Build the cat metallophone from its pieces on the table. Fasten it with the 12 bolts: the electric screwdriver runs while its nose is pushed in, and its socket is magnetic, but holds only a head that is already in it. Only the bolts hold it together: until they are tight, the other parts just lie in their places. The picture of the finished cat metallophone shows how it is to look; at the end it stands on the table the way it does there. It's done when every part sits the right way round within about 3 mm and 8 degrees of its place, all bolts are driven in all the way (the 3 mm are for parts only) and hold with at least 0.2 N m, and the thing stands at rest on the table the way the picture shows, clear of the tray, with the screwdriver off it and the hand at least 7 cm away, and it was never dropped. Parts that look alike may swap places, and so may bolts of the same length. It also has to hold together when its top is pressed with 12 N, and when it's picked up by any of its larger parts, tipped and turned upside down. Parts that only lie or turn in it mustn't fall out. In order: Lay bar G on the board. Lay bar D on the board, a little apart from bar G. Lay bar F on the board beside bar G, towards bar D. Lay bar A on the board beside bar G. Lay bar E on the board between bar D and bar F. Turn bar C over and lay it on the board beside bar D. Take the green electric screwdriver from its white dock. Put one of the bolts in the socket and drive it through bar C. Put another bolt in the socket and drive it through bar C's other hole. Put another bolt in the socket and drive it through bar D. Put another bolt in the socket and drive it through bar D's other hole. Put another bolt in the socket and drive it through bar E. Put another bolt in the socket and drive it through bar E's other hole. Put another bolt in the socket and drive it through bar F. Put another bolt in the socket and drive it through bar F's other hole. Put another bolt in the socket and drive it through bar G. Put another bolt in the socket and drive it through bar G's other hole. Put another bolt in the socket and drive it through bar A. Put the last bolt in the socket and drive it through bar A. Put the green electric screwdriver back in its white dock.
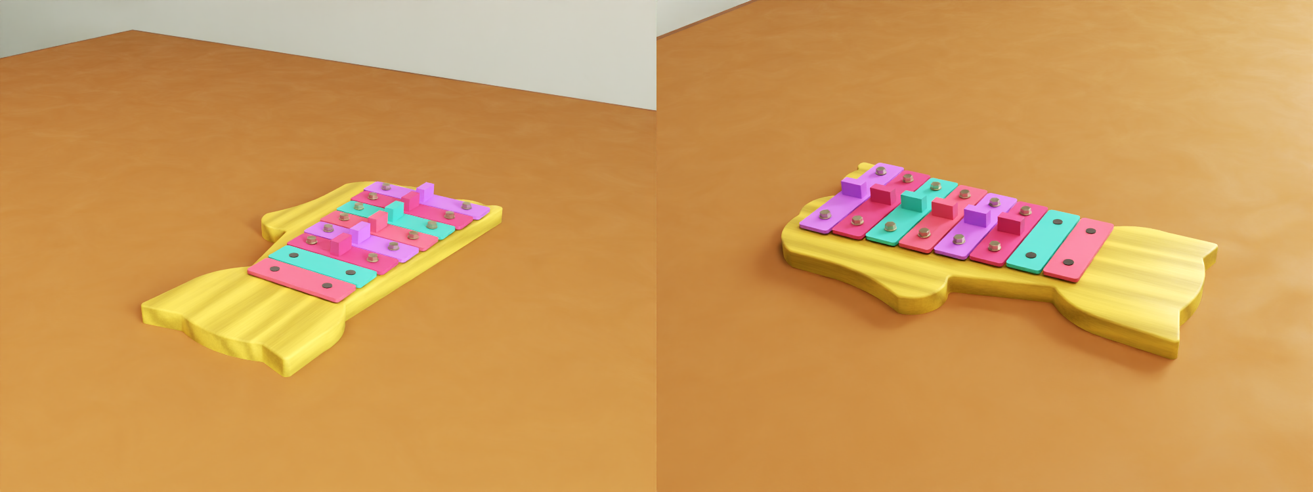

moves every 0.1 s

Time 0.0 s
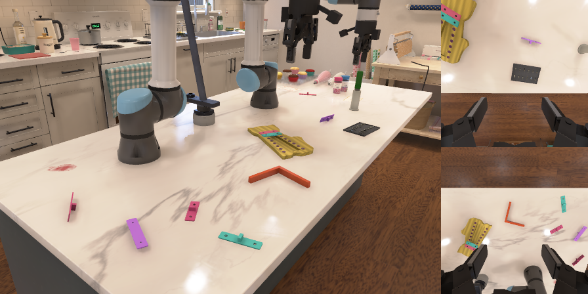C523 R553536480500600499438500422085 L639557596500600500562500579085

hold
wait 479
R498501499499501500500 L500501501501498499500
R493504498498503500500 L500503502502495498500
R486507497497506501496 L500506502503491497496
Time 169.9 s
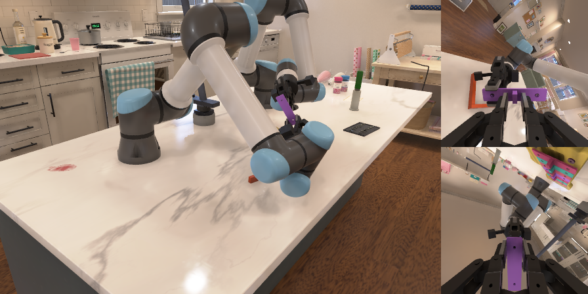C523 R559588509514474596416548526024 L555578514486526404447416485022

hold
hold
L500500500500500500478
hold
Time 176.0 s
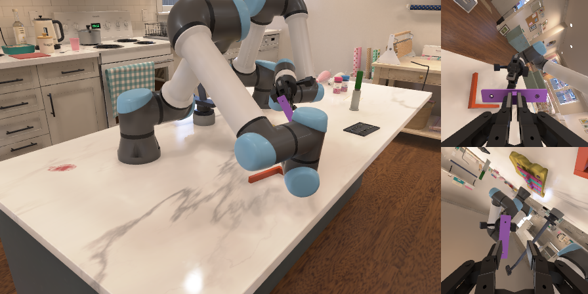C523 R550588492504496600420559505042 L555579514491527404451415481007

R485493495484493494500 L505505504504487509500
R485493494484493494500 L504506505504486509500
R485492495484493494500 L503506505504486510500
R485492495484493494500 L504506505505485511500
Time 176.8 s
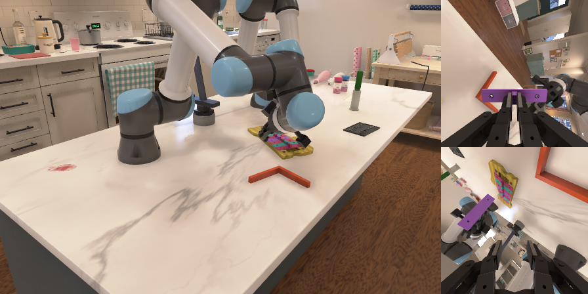C523 R538582487489541591434565462042 L559583518518539410490409459007

R484492493484493493500 L504507505505485511500
R485492494484493494500 L503506506505485511500
R486492494483493494500 L503506506505485510500
R486492494483494494500 L503506505505486510500
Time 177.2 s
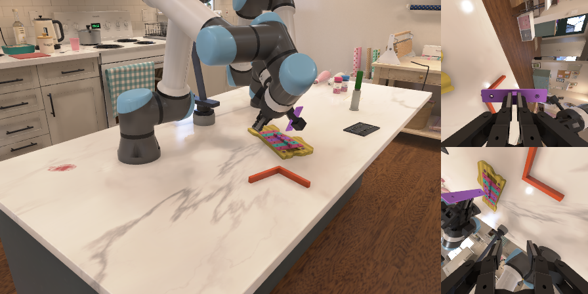C523 R530578483485565575447558439042 L561587520532550420517414453007

R485492494484494494500 L503506505505486510500
R485493493484493494500 L504506506505486511500
R485492492484493494500 L504506507505486511500
R486492493484493494500 L503506506505486510500
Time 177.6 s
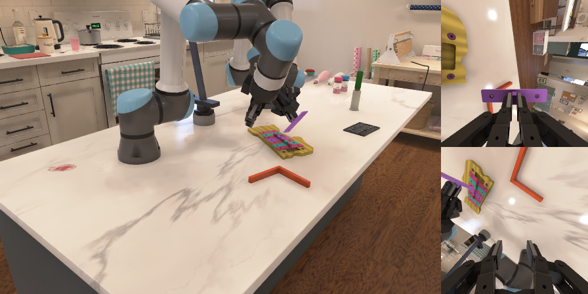C523 R524575480486580558457548424042 L562589522538560430538421453007

R486492493483493494500 L503505506505485510500
R486491494483494494500 L503505506505486511500
R486491494484494494500 L502506506505486511500
R486492493484493494500 L503505506505486510500
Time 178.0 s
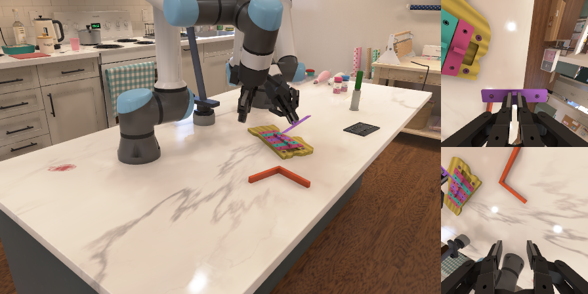C523 R518572477489593536469532410042 L563592525541571443560432459007

R486492493483493494500 L503505507505486510500
R486491493484494494500 L503505506505486511500
R486492494485494495500 L503506506505486511500
R488493495487495496500 L503505506505486511500
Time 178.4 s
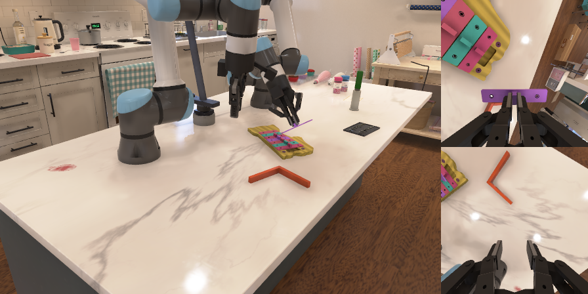C523 R512568474496599513480512403042 L565595528540581458578445470007

R491495496490496496500 L503505506505486511500
R495498498494497498500 L503505505504486511500
R498499500 L502506505504486511500
L502506505505486510500
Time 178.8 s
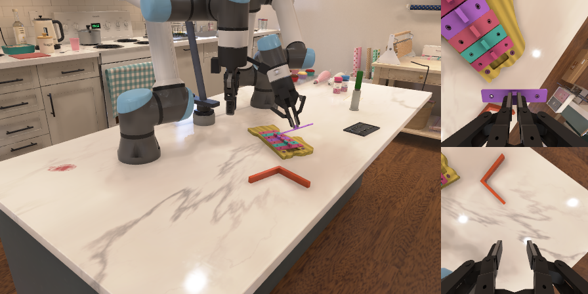C523 R509566472500600500486500401042 L566598530533590473592463487007

L502507506505485511500
L503507506505485511500
L503506505505486511500
L502506505505486511500
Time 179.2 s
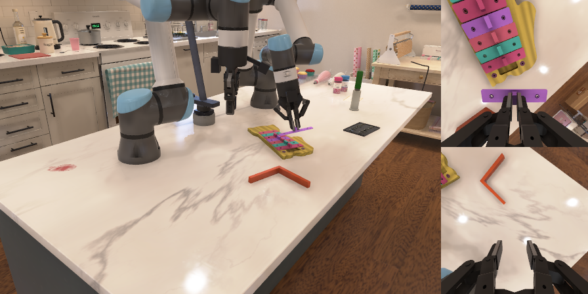C523 R509566473500600500486500401042 L567601533522596486597478507007

L503507505504486511500
L502510505504486510500
L502513505505486510500
L502519505504488510500
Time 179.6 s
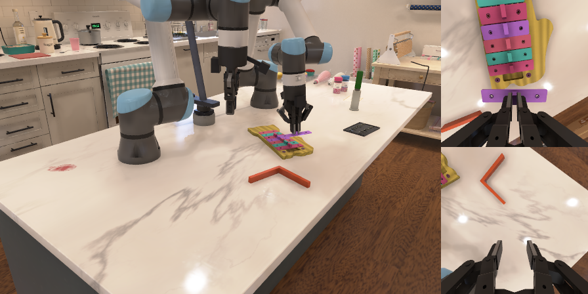C523 R509566473500600500486500401042 L568605535509600496596492527007

L502525505503489509500
L501527503502493506500
L501524501
L501516500
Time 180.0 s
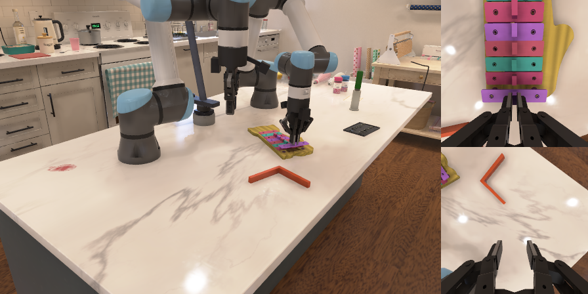C523 R509566473500600500486500401042 L568615537500600500593500537007

L500509500
L500504500
hold
hold
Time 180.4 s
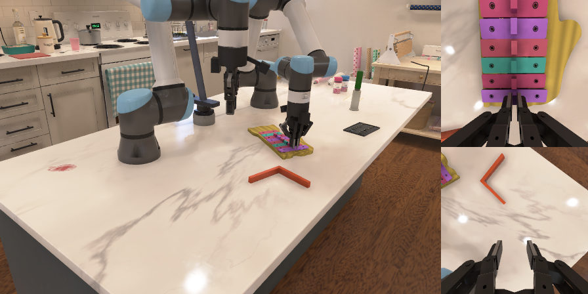C523 R509566473500600500486500401042 L568619537500600500593500537007

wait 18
L500501500501499500500
L500502500
L500503500
L500503500
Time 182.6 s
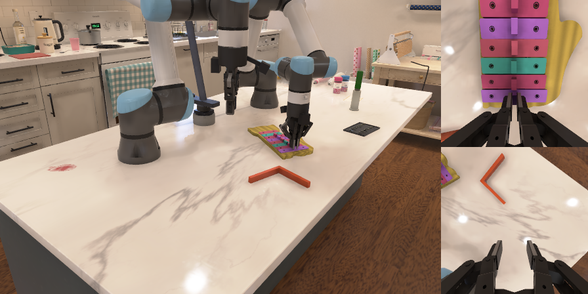C523 R509566473500600500486500401042 L568620537500600501593500538007

hold
L500501500
L500502500500500500514
hold
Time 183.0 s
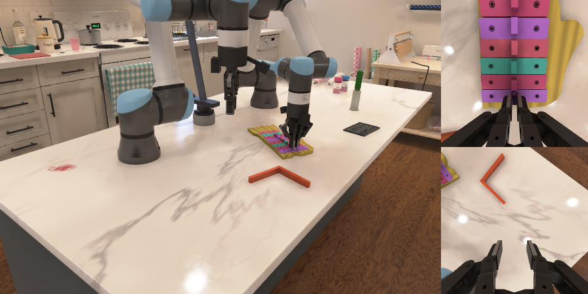C523 R509566473500600500486500401042 L568620537500600500593500538015

L500501500
hold
hold
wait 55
L500496500
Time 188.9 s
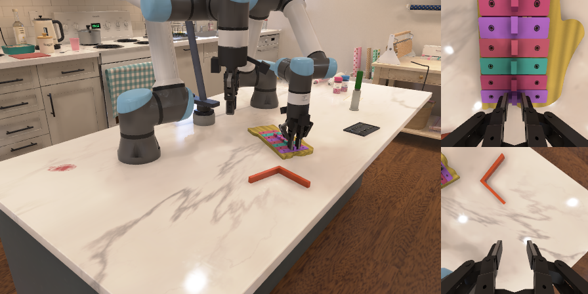C523 R509566473500600500486500401042 L568620537500600500593500538021

L500490499
L500479499
L501467500
L503459506500500501504
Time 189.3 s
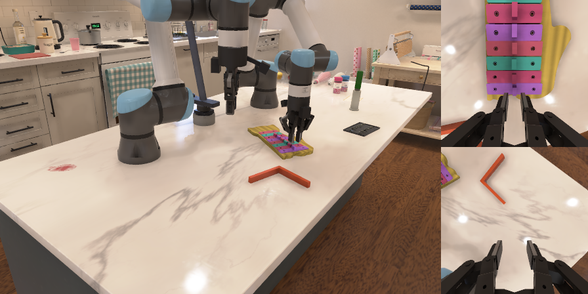C523 R509566473500600500486500401042 L568614536500600500593500538021

L505458517501501503500
L508467529501503506500
L511481540501504508500
L514493547501505509500
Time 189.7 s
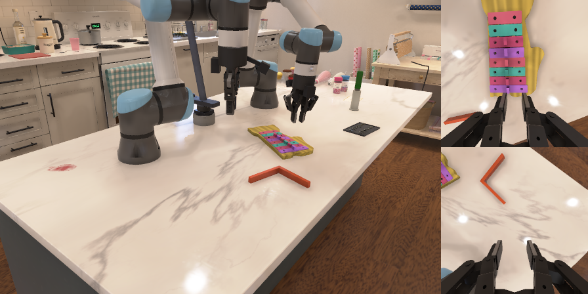C523 R509566473500600500486500401042 L572598548493600501594507534025

L516496549500505509500
L516497549500504509504
L516497549500504509500
L517497549499505508500
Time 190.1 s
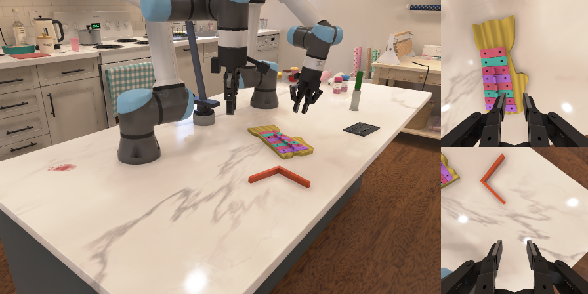C523 R509566473500600500486500401042 L578596567481598500594518528029

L516496550498505508500
L517496550498504509504
L518496548497504508500
L519497547495503508503
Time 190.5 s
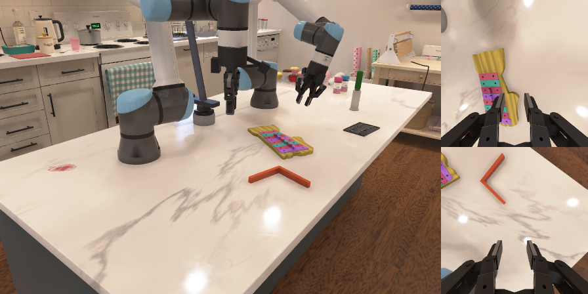C523 R509566473500600500486500401042 L585594589469595497593531521033

L521497547494503508500
L523496546493503507500
L523496546492502507500
L524497546491502506504
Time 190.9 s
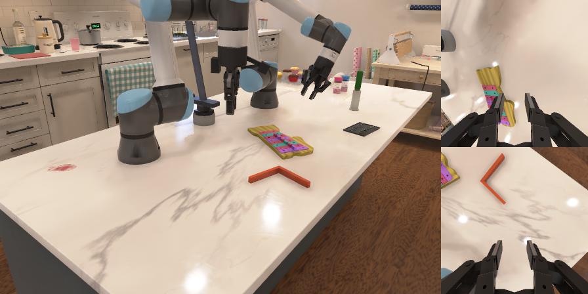C523 R509566473500600500486500401042 L594592609459590488589543513036

L526497545490502505500
L528497545490501504503
L528497544490500503500
L529497543488500501503
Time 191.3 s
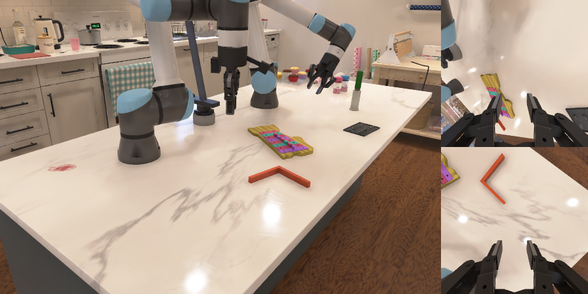C523 R509566473500600500486500401042 L607591632452583471586551503042

L531497543487500500500
L533497542487499500500
L533497540487499499500
L534497539487498497504
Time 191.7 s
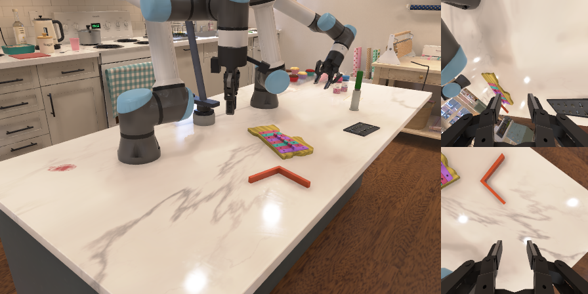C523 R509566473500600500486500401042 L621589650454575453587549494045

L535498538487497496500
L535498538487497495503
L535498537487496493500
L535497536487495492500
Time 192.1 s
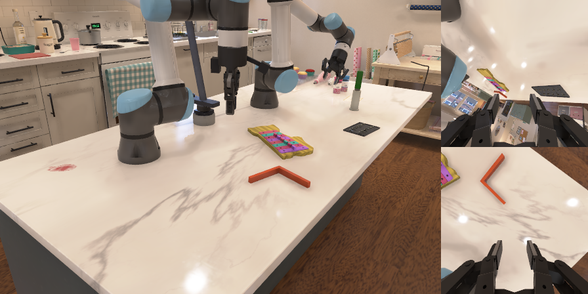C523 R509566473500600500486500401042 L636588667463567436591540489051

L535496536488495491500
L536496537488494490504
L536496535488494490500
L537496535488493489503
